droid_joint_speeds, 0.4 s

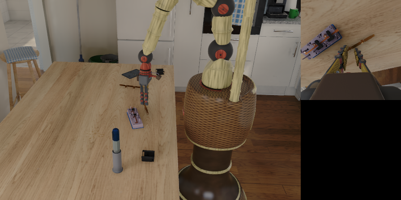R joints 7 4 52 105 0 19 7, 427 -48 62, 0 0 -100, -24 -97 0, 24. Torso joints 233. Base. Camera 330 1503 944, 4 -87 -49, -100 -5 1

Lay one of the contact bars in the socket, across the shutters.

[-0.01, 0.01, 0.00, 0.00, -0.02, -0.01, -1.55, 0.82, 0.000, 0.000, 0.000, 0.000]
